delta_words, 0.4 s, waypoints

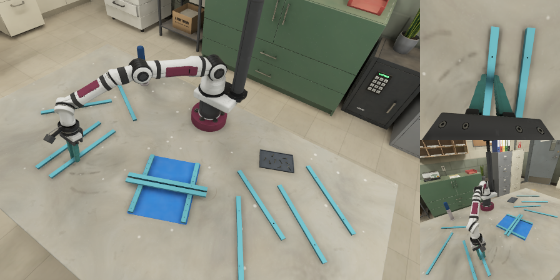R -464 889 639, -10 98 -15, -82 0 57, 17. Camera 902, 7 75 65, 100 -9 0

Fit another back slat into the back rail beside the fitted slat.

R right 4 up 30 near 2 ccw 1 close 16
